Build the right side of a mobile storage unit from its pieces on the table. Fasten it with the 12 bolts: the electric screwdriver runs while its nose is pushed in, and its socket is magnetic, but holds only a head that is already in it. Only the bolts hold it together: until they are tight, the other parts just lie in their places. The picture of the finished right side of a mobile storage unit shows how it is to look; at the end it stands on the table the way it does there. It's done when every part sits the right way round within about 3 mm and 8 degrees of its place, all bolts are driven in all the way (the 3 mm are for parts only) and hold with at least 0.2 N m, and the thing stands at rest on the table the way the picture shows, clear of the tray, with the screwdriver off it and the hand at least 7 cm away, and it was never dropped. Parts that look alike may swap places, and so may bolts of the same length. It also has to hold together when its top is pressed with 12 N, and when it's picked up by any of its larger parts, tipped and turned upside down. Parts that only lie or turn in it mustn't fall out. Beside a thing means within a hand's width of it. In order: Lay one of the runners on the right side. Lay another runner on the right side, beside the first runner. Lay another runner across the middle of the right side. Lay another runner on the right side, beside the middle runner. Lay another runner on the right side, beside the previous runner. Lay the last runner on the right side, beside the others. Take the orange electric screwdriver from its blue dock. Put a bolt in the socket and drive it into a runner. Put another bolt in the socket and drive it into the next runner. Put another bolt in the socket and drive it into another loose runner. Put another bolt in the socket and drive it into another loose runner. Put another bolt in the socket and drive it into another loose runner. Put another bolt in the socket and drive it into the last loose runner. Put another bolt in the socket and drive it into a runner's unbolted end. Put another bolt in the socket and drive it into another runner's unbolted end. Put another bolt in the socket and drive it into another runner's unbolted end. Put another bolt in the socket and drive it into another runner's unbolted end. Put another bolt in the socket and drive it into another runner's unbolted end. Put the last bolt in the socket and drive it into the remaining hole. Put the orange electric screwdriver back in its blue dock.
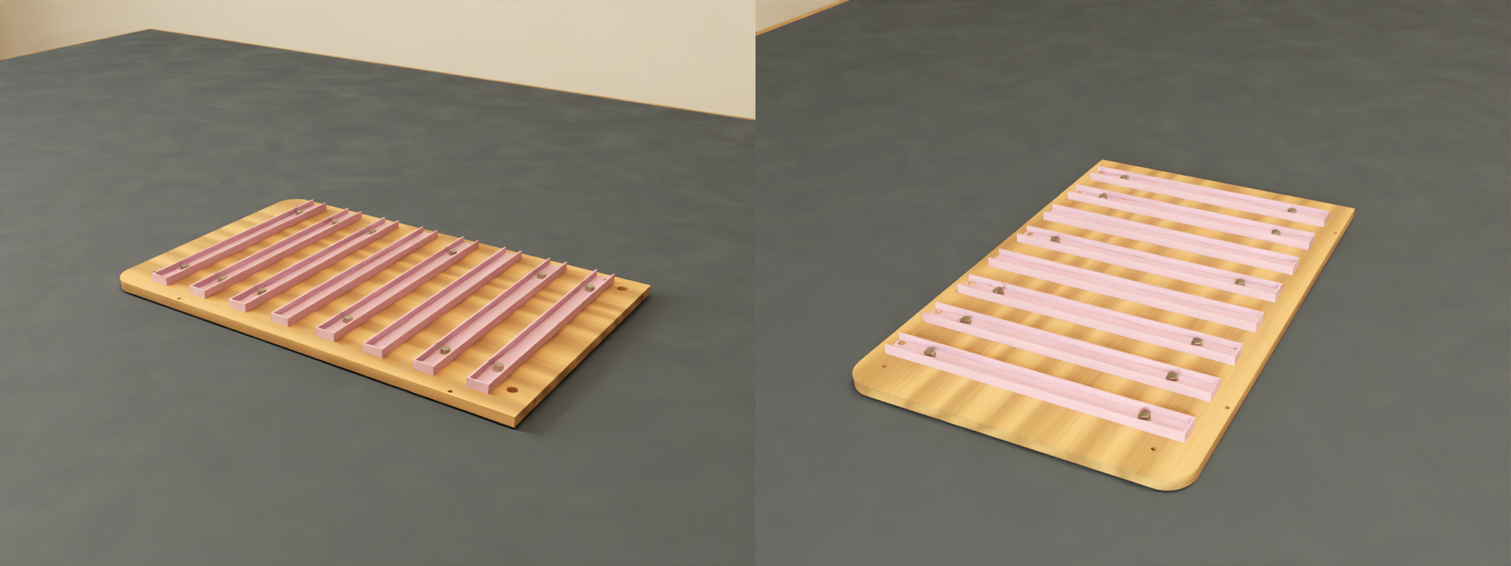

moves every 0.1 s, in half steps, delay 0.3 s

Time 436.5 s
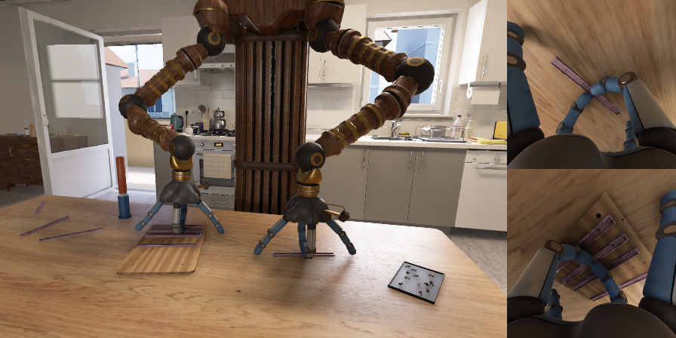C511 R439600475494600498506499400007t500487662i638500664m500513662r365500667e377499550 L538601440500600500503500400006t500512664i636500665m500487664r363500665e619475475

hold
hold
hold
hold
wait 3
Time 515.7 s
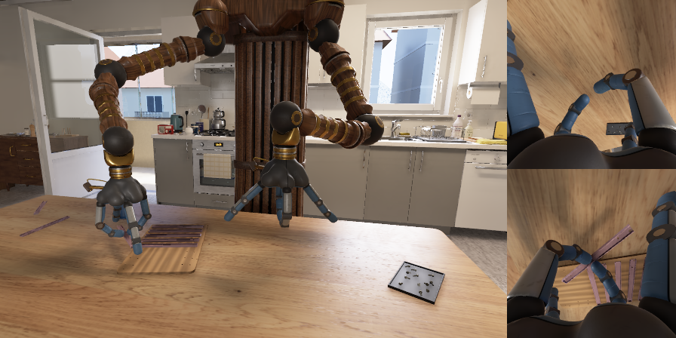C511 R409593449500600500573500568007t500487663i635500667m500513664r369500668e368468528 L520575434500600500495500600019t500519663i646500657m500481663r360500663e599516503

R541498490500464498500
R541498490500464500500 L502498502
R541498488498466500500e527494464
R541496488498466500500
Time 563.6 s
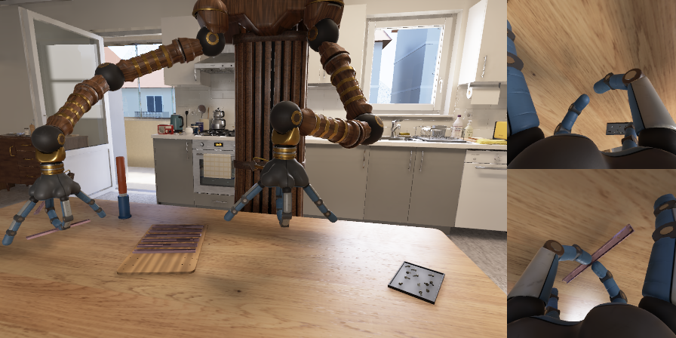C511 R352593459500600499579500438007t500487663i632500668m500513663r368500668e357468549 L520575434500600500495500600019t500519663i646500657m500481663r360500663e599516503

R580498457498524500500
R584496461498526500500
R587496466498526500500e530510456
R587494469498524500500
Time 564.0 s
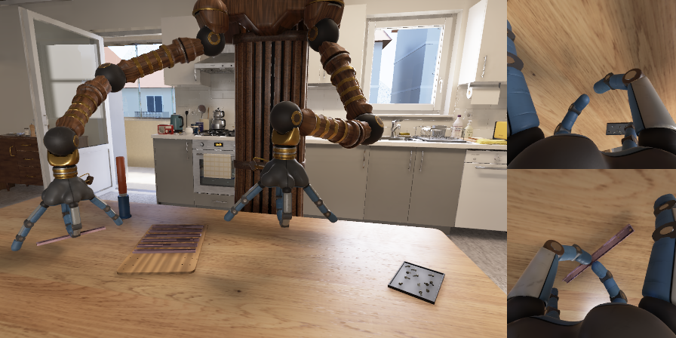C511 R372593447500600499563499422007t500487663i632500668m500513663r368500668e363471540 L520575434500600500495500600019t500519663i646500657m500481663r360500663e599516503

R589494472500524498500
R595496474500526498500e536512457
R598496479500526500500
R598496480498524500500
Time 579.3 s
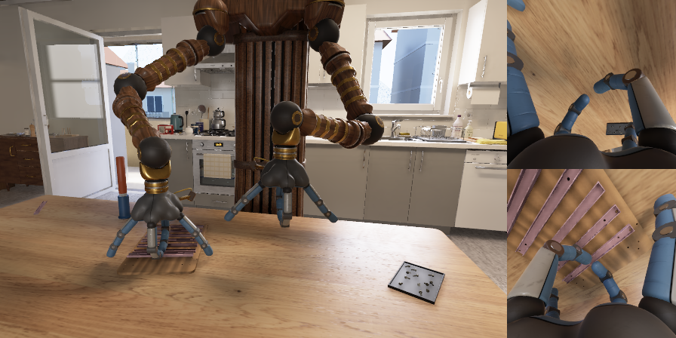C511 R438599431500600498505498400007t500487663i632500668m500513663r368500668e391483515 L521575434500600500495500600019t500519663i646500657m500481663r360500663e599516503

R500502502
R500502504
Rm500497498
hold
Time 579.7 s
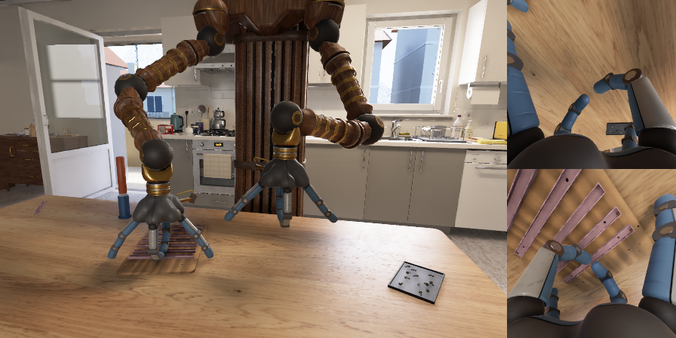C511 R438600431500600497505497400007t500487663i632500668m500513663r368500668e391483515 L521575434500600500495500600019t500519663i646500657m500481663r360500663e599516503

R502500500m500496497
hold
R502500502m500496498e507496493
hold
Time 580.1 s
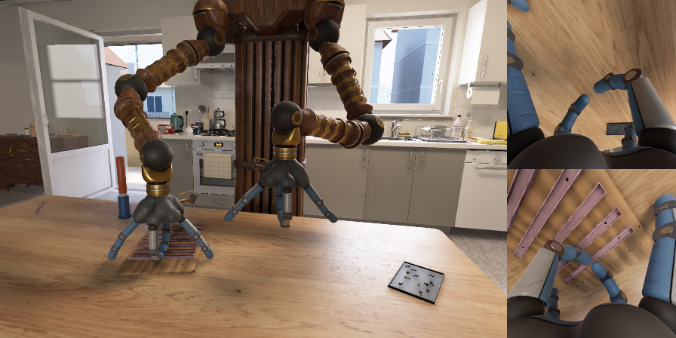C511 R438600431500600497505497400006t500487662i632500668m500513663r368500668e392483515 L521575434500600500495500600019t500519663i646500657m500481663r360500663e599516503

hold
hold
hold
hold
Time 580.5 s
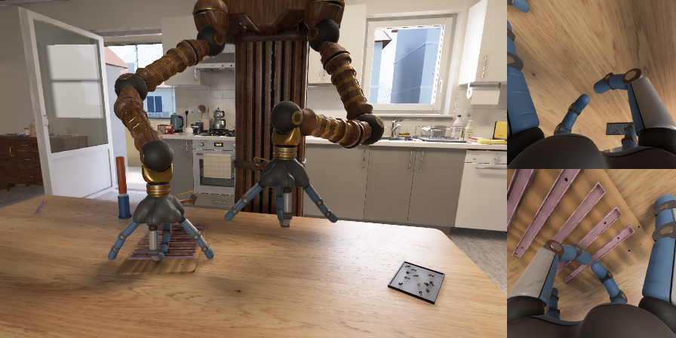C511 R438600431500600497505497400006t500487662i632500668m500513663r368500668e392483514 L521575434500600500495500600019t500519663i646500657m500481663r360500663e599516503

hold
hold
hold
hold
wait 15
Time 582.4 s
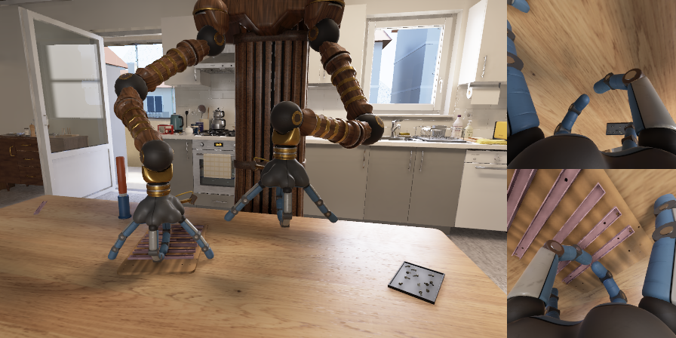C511 R438600431500600497505497400006t500487662i632500668m500513663r368500668e392483514 L521575434500600500495500600019t500519663i646500657m500481663r360500663e599516503

hold
hold
hold
hold
hold
hold
hold
R500500502
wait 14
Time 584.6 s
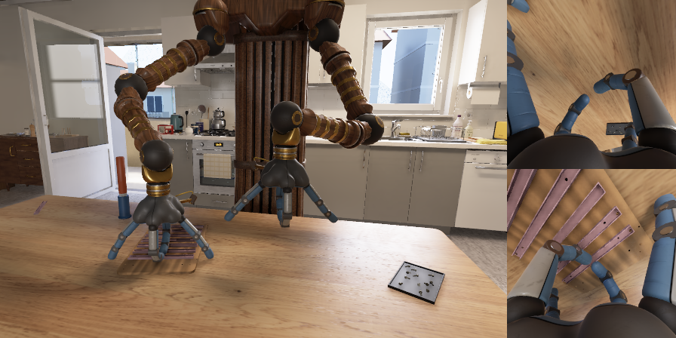C511 R438600431500600497505497400006t500487662i632500668m500513663r368500668e392483514 L521575434500600500495500600019t500519663i646500657m500481663r360500663e599516503

hold
hold
hold
hold
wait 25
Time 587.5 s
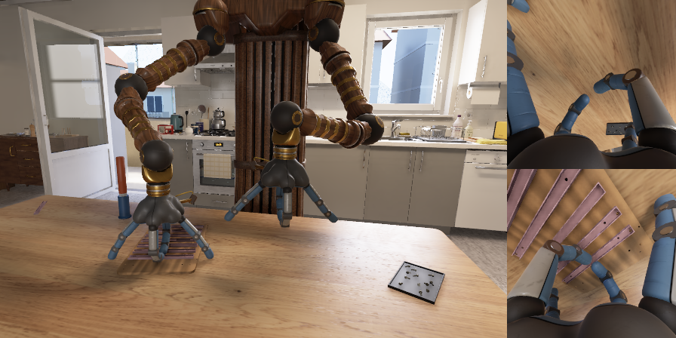C511 R438600431500600497505497400006t500487662i632500668m500513663r368500668e392483514 L521575434500600500495500600019t500519663i646500657m500481663r360500663e599516503

hold
hold
hold
hold
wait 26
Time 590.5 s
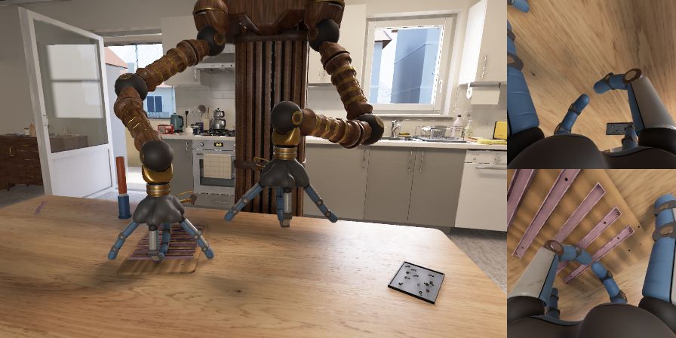C511 R438600431500600497505497400006t500487662i632500668m500513663r368500668e392483514 L521575434500600500495500600019t500519663i646500657m500481663r360500663e599516503

hold
hold
hold
hold
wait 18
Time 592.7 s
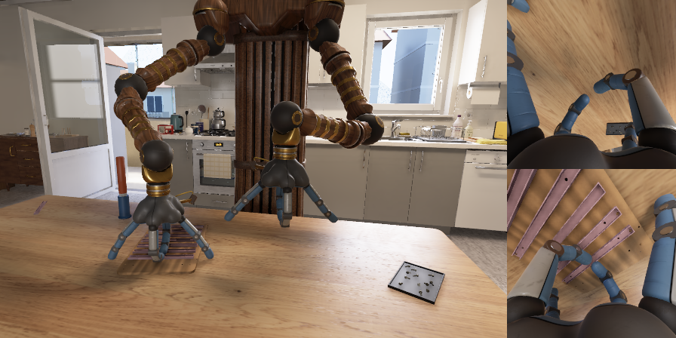C511 R438600431500600497505497400006t500487662i632500668m500513663r368500668e392483514 L521575434500600500495500600019t500519663i646500657m500481663r360500663e599516503

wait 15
Ri501500499m500497498r499500500
Rt500499500i506500496m500500499r494500496
Rt500496501i512500491m500503500r489500492
Rt500495501i512500490m500505500r488500490
Rt500495501i509500493
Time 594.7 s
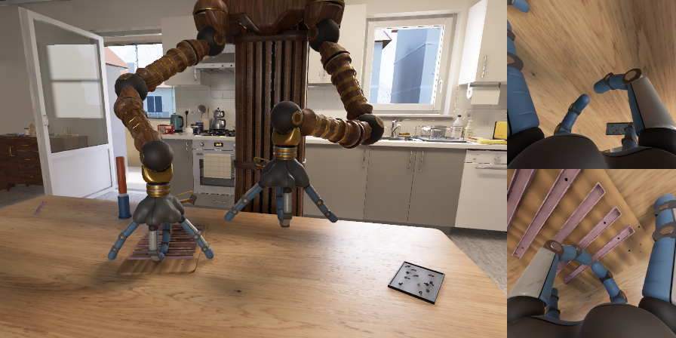C511 R438600431500600497505497400006t500487662i633500668m500513663r366500667e392483514 L521575434500600500495500600019t500519663i646500657m500481663r360500663e599516503

Rt500496501
hold
Rt500497502
R500494502t500497502
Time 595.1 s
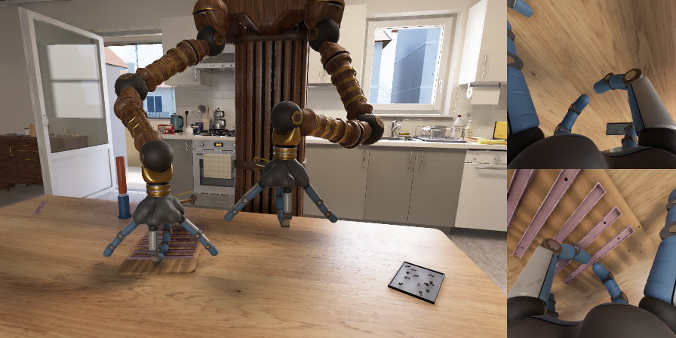C511 R438600431500600497505497400015t500483662i646500657m500517663r355500658e392483514 L521575434500600500495500600019t500519663i646500657m500481663r360500663e599516503

R500486502
R496474504500502500500
R485462509500504500500t500501500
R464462517500506500500t500502499
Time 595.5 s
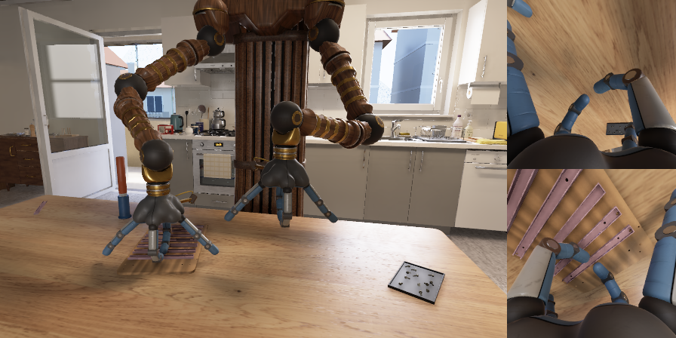C511 R438599431500600497505497400018t500480663i646500658m500518663r354500657e391482515 L521575434500600500495500600019t500519663i646500657m500481663r360500663e599516503

R433476528500512498500e453488534
R412492538500518498500
R406500544500520500500e451498554
R406500546502518500500
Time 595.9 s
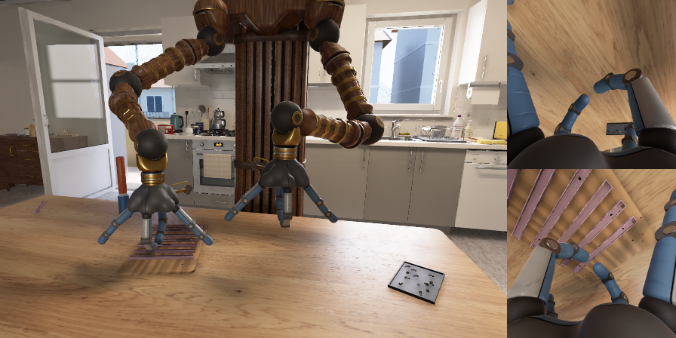C511 R430592435500600497499497400017t500482663i646500658m500518663r354500657e382479520 L521575434499600500495500600019t500519663i646500657m500481663r360500663e599516503

R406498544502518500500
R406498544500518500500e461496553
R408496544500518500500
R408496542502518500500e470494548
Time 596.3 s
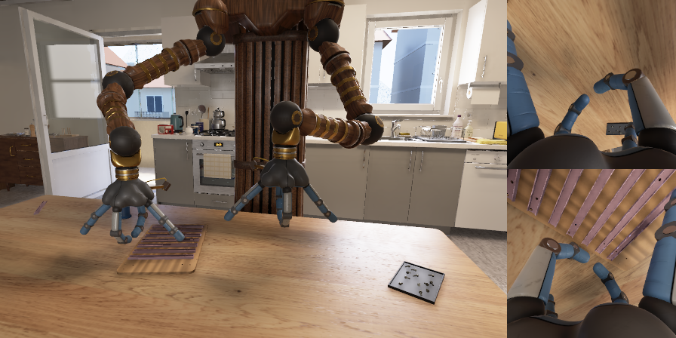C511 R408592444500600497484497401016t500482663i646500658m500518663r354500657e371479534 L520575434500600500495500600019t500519663i646500657m500481663r360500663e599516503

R408500542502518500500
R408498542502520500500t500499500m500501500e476494544
R410496542500520500500
R410494544500518500500e480492542
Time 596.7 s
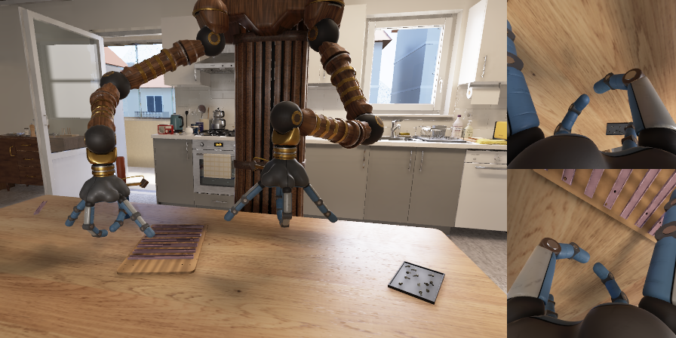C511 R387592453500600498470498405016t500482663i646500658m500518663r354500657e363477547 L520575434500600500495500600019t500519663i646500657m500481663r360500663e599516503

R413496549502518500500
R413496551502518500500
R415498555500518500500e482496545
R417496559500518500500
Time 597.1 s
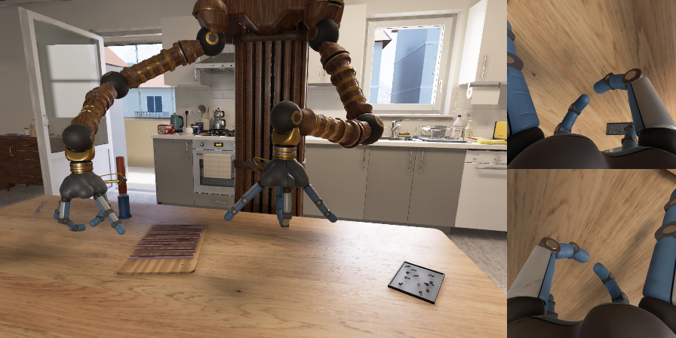C511 R364592464500600498455499411018t500481663i646500658m500519663r354500657e357476558 L520575434500600500495500600019t500519663i646500657m500481663r360500663e599515503

R418494561500518500500
R422494563500518502500e490494543
R424496566502518502500
R426496568502520500500m500501500
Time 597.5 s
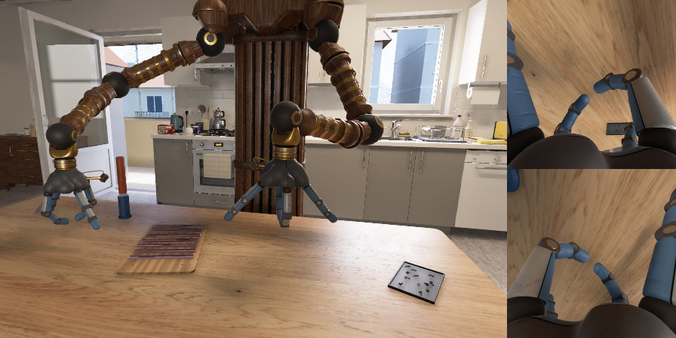C511 R347591475501600498444499417018t500481663i646500658m500519663r354500657e353475571 L520575434500600500495500600019t500519663i646500657m500481663r360500663e599516503

R429498572500520500500e492496545
R431496572500518500500
R431494572502518500500
R431494572502518500500
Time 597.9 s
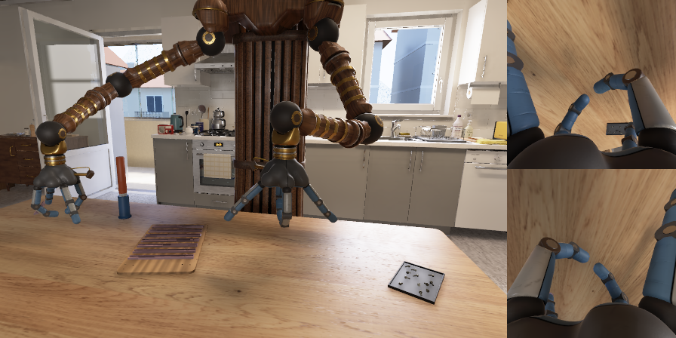C511 R330591490500600499433499426019t500481663i646500658m500519663r354500657e351473582 L520575434500600500495500600019t500519663i646500657m500481663r360500663e599515503

R431494572500518500500e497494536
R431496574500518502500
R431498574502518502500
R431498574500518500500e502498520
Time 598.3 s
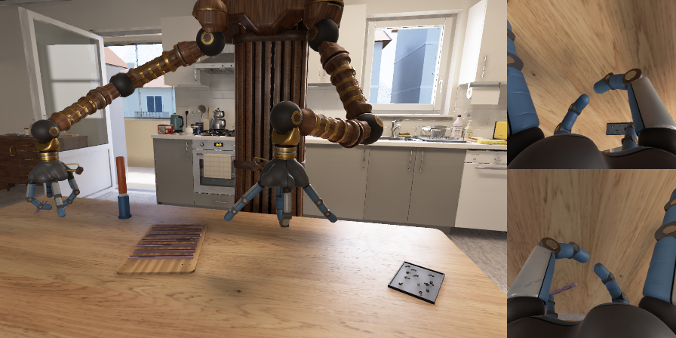C511 R314591506501600499423500436019t500481663i646500658m500520663r354500657e350472593 L520575434500600500495500600019t500519663i646500657m500481663r360500663e599516503

R431498576500518500500
R435496575502518502500
R448496562502516502500
R462494545500510502500
